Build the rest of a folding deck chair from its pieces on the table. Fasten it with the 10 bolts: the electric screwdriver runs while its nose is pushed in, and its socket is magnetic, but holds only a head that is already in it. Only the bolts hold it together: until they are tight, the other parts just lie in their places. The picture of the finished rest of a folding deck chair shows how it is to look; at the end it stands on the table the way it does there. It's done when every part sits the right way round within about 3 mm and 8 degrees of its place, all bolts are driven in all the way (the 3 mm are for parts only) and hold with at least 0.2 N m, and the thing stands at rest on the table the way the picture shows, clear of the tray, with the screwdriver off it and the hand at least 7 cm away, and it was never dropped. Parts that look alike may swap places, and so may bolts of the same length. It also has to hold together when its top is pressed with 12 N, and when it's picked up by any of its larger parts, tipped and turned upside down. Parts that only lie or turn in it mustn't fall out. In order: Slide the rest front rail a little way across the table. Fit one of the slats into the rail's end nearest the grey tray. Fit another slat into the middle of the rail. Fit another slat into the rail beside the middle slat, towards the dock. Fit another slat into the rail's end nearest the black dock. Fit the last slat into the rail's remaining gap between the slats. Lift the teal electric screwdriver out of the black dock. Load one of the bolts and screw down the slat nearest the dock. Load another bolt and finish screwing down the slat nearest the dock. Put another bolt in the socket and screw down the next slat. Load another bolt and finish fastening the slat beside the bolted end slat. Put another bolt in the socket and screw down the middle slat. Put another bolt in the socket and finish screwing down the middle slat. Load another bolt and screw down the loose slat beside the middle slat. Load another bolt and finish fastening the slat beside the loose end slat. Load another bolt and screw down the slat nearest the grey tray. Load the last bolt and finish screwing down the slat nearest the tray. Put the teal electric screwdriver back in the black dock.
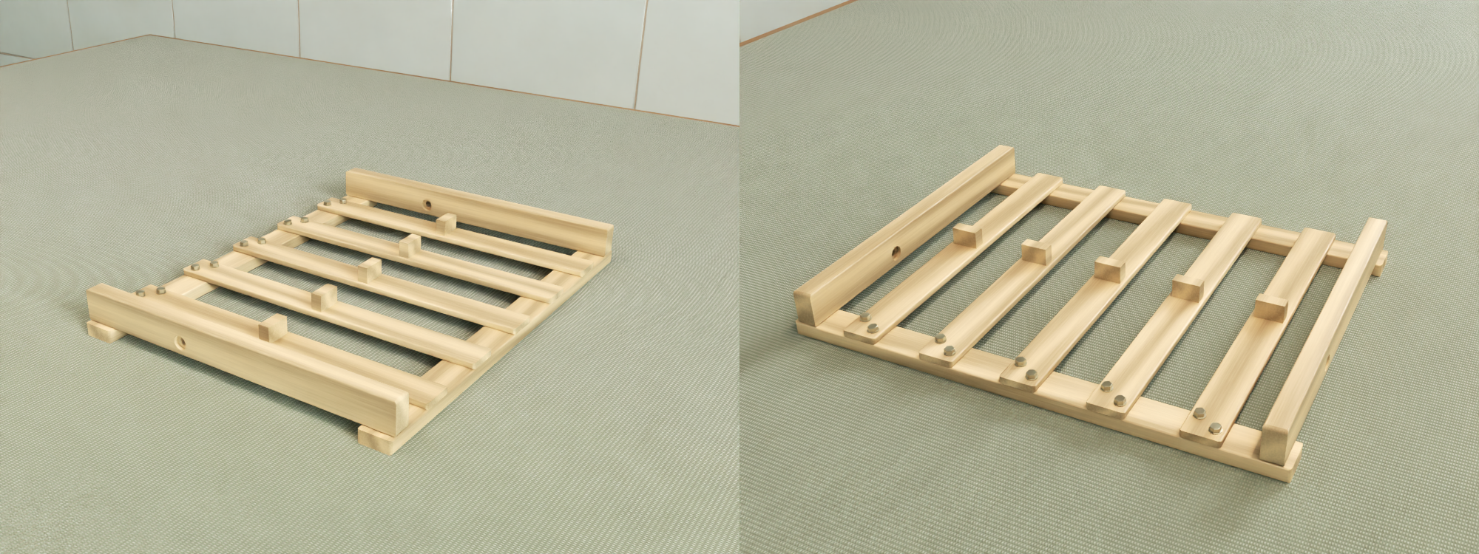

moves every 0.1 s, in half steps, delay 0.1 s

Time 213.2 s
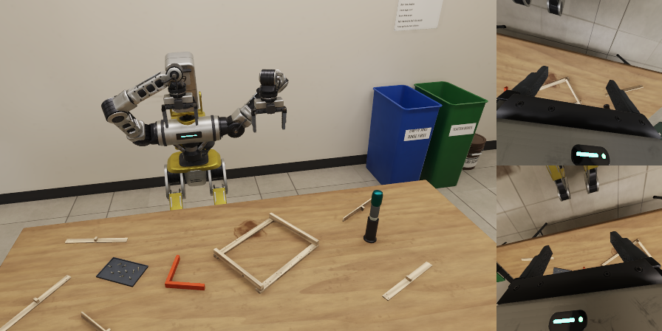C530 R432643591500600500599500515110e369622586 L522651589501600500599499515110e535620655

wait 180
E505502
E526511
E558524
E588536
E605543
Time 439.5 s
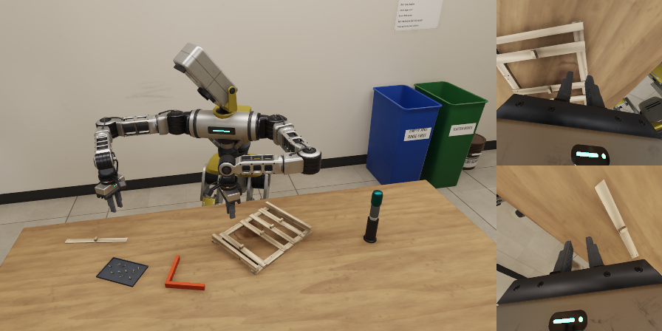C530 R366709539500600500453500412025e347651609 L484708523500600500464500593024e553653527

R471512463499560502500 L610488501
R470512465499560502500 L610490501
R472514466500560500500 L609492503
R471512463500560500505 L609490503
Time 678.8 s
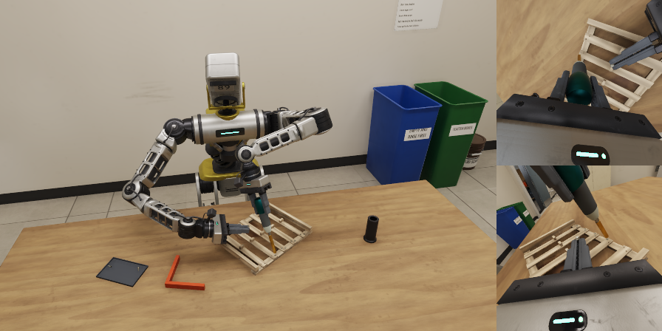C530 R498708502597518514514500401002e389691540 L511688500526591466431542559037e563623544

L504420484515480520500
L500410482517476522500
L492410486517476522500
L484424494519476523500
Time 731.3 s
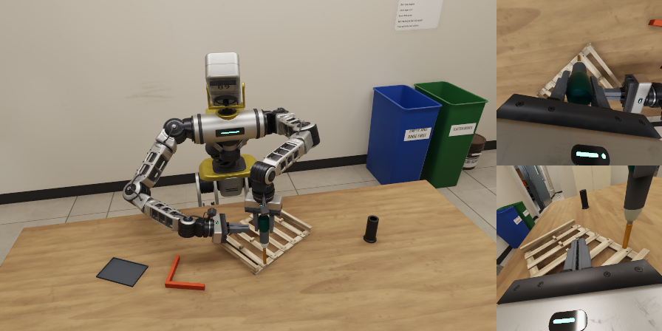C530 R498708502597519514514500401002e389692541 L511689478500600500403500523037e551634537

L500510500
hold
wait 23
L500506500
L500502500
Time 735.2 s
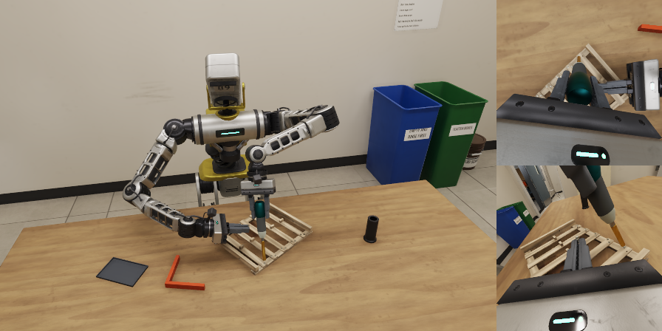C530 R498708502597519514514500401002e389692541 L509689494505590457403515520037e569622548

L494414484526524495500
L492406486528526495500
L486414494528528497500
L480432503530530499500
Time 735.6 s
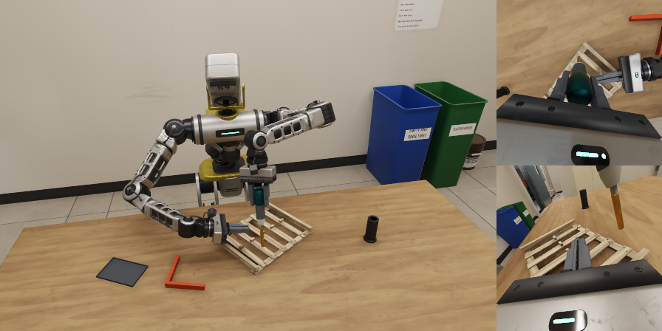C530 R498708502597519514514500401002e389692541 L508674491503596472407513535037e565618548

L476454517528528499500
L469474531526526501500
L469490543518518500500e482492496
L471500549508508500500
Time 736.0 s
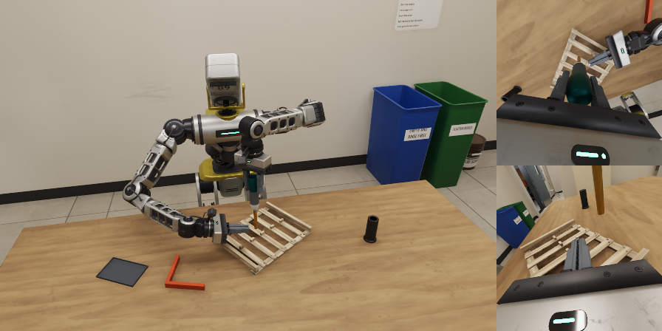C530 R498708502597519514514500401002e389692541 L504661493500600493417504556037e556617544

L481506546502502500500
L493512532
L502510516
L502504506
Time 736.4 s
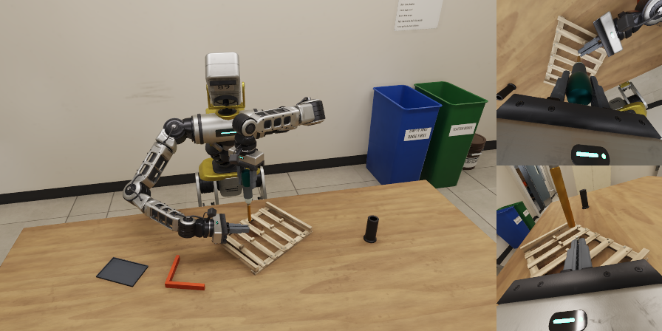C530 R498708502597519514514500401002e389692541 L498662504500600499421500561037e557615545

L500500502
R500500500
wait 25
L496502494
L492510486
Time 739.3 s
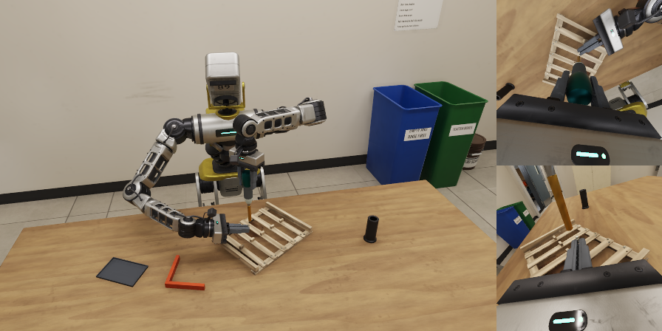C530 R498708502597519514514500401002e389692541 L499663504500600499421500561037e558615545

L492514484
L496510492
L500504498
L500502500
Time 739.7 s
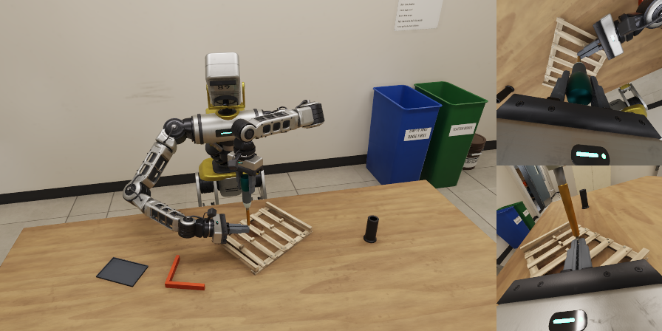C530 R498708502597519514514500401002e389692541 L497666502500600500421500561037e556617544

L500502500500498500500
L500502502500492500500
R500498500 L500502502500486500500
L500502500500480500500
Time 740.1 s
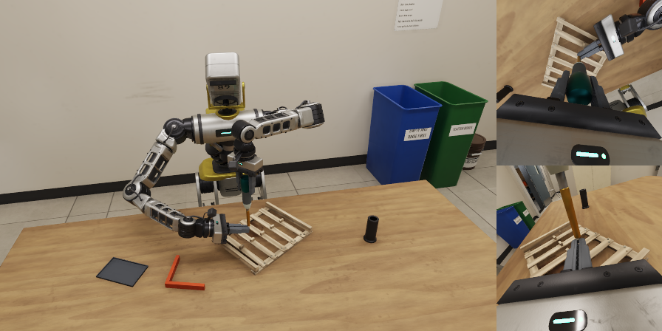C530 R498708502597519514514500401002e389692541 L497666502500600499419500559037e556617544

L500500500500478500500
R500498500500500498500 L500500500500478500500
L500500500500478500500
L500500500500476500500
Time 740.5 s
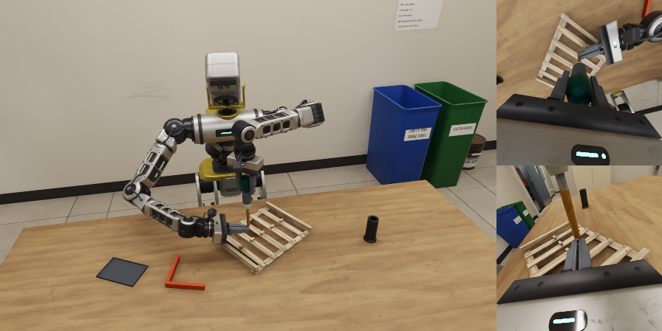C530 R498708502597519514514500401002e389692541 L497667502500600499411500546037e556617544

L500498500500482500500
hold
hold
hold
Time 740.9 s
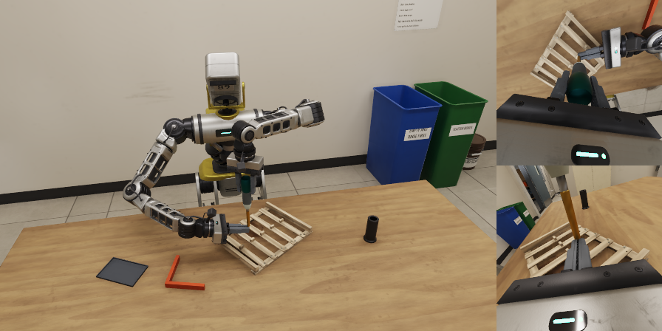C530 R498708502597518514514500401001e390692541 L497667502500600499406500534037e556616544

hold
L500498500500498502500
hold
hold
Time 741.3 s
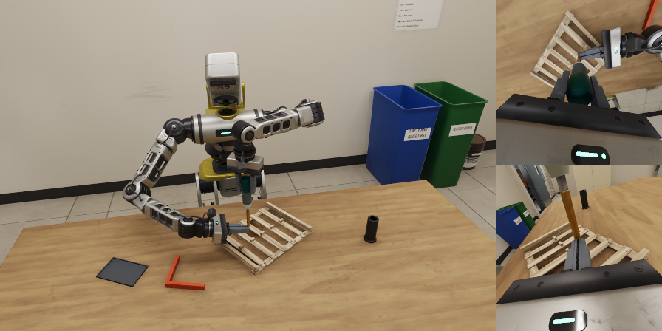C530 R498708502597518514514500401001e389692541 L497667502500600499406500534037e556616544

hold
hold
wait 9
R500500500500500500515
R500500500500500500509
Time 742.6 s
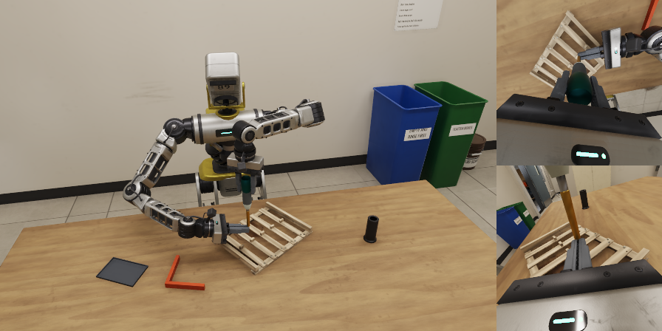C530 R498708502597518514514500401002e389692541 L497667502500600499406500534037e556616544

hold
hold
R498500500 L502498500
R486496498 L510492496
R466492495 L520490489
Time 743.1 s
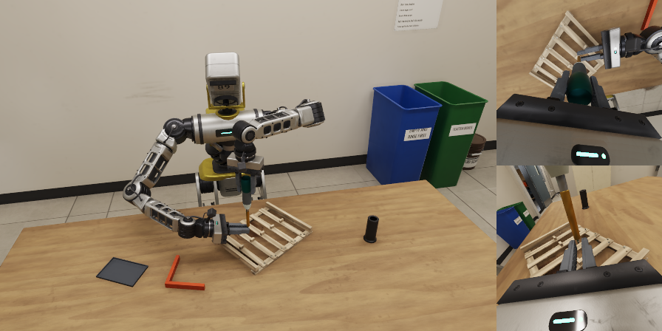C530 R498708502597518514514500401011e389692541 L497667501499600499406499534037e556616544

R442490496500500504500 L523504467
R422490498498500510504 L522522443
R408492508495500526500 L522534425
R399492517495500542507 L522538421
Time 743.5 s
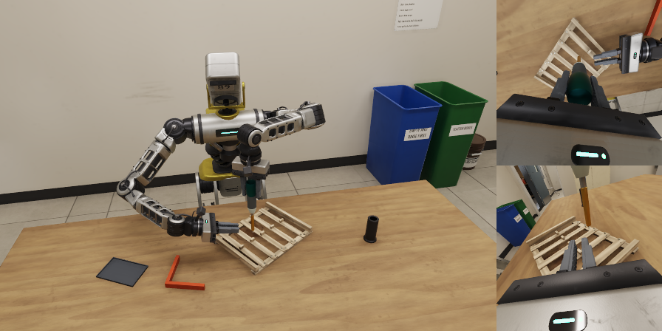C530 R486706502597522514514500401011e381688544 L502668494499600500406499534037e555619543

R395496525493500554500 L522538429
R393498525490498562500 L516538442
R391498525490498564500 L509536462
R389496523492500566505 L505536480
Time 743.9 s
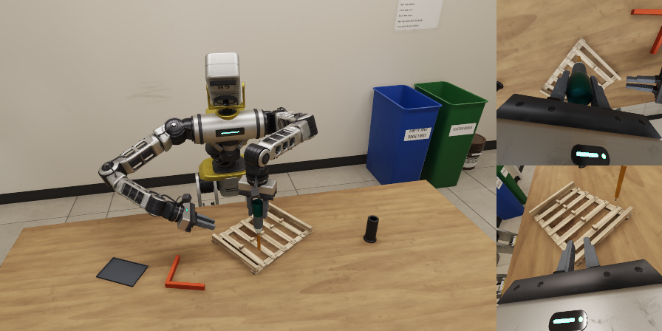C530 R464705506581557511514500401018e366670549 L506677479499600500406499534037e548627538

R387494523492500566500 L502532492
R385492523490500566503 L500528498
R383492523490500566500 L500514500
R383488523492498564503 L500502502
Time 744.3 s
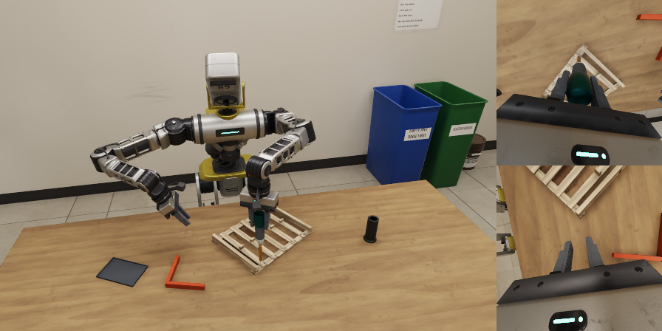C530 R439704511546589506514499401026e360659555 L507685476499600500406500534037e547631537

R389486523492498556500
R399486521495500546500
R421490518497500530500
R446492513500498514500
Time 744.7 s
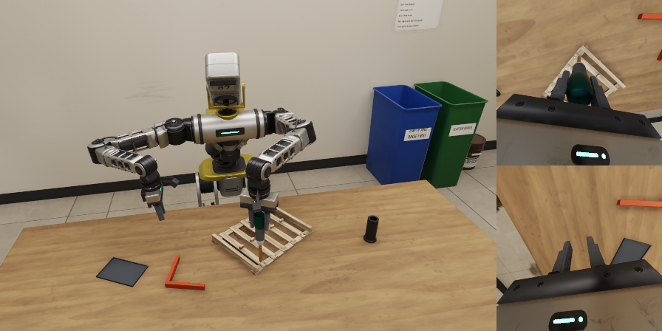C530 R415701516506600500514499401029e356654561 L507685476499600500406500534037e548631537

R472496505
R490500502500500502504
hold
R500500500500500500497 L500498500
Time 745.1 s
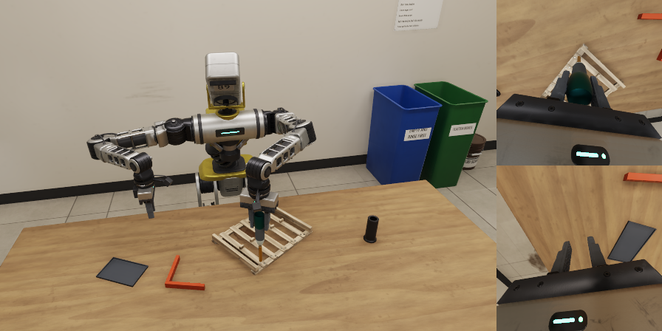C530 R408700518500600500515500401033e354652566 L507685476499600500406500534037e548631537

hold
hold
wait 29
L500500500
hold
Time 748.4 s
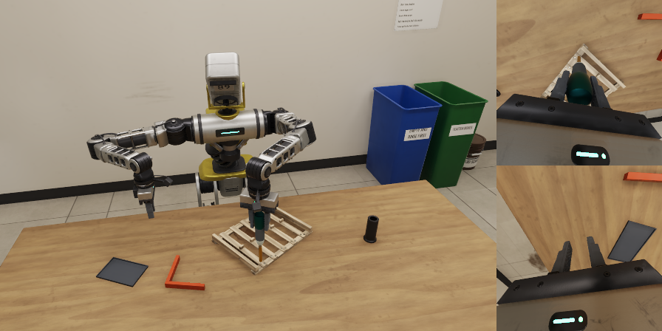C530 R408700518500600500515500401030e354652566 L507685476499600500406500534037e548631537

L500502500
L500502500
L500504500
hold
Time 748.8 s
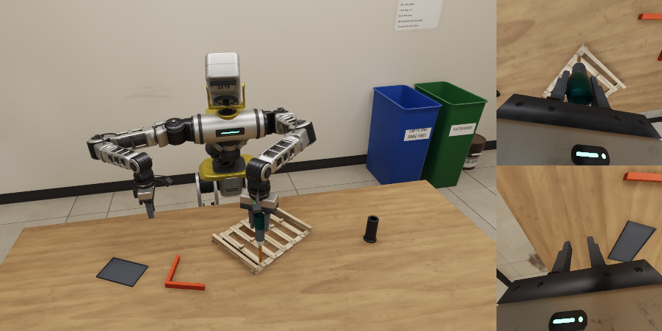C530 R408700518500600500515500401030e354652566 L507686476499600500406500534037e548631537

hold
hold
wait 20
L502504500
L502508500
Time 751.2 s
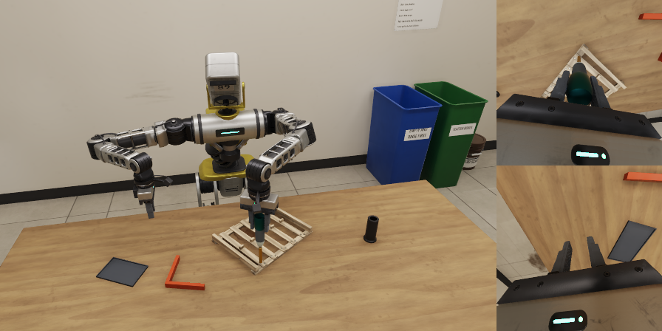C530 R408700518500600500515500401030e354652566 L507687476499600500406500534037e548632536

L500512500
L500512500
L500514500
L500512500
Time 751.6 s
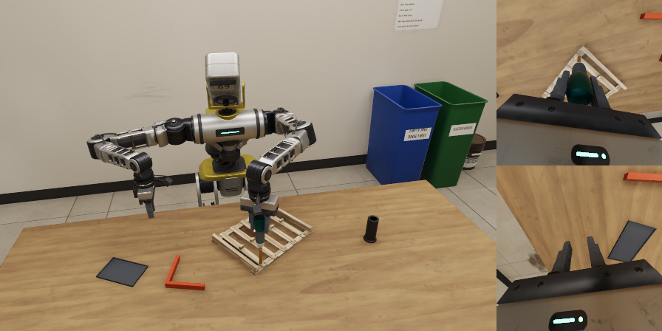C530 R408700518500600500515500401030e354652566 L507688476499600500406499534037e548632536

hold
L500510500
hold
L500510500
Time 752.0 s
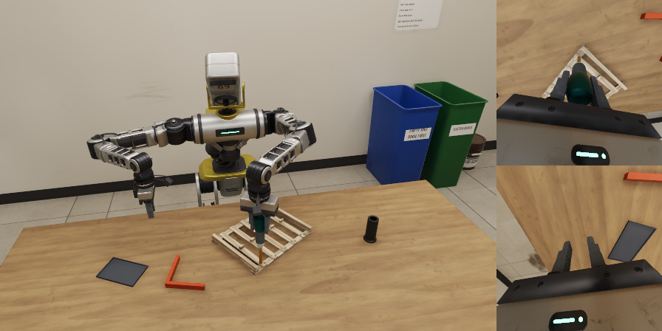C530 R408700518500600500515500401030e354652566 L507688476499600500406500534037e548633536

hold
L500510500
hold
hold
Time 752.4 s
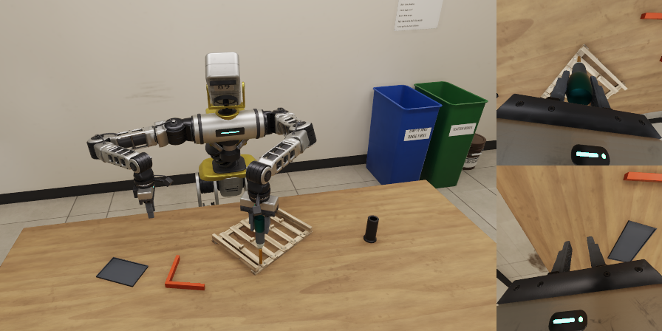C530 R408700518500600500515500401030e354652566 L507689476499600499406500534037e548633536

L500510500
hold
hold
L500510500
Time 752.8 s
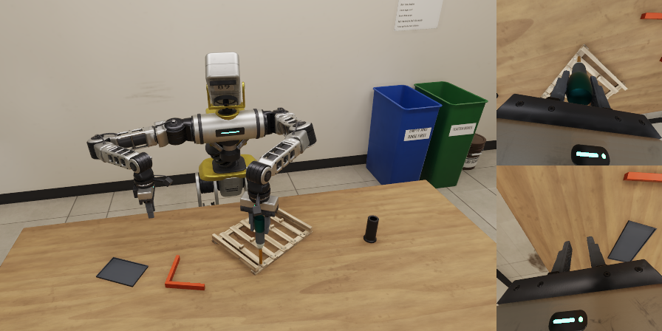C530 R408700518500600500515500401030e354652566 L507689476499600499406500534037e548633536

hold
hold
L500510500
hold
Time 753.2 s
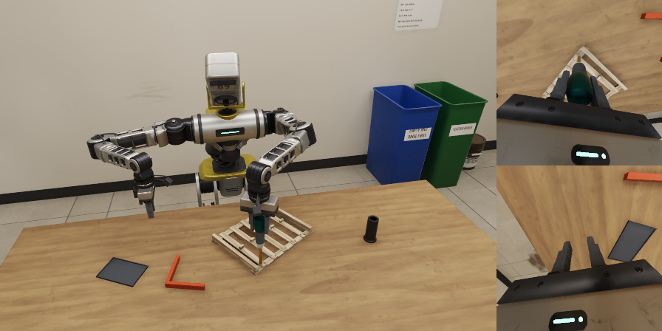C530 R408700518500600500515500401030e354652566 L507689476499600499406500534037e548633536

hold
L500510500
hold
L500512500
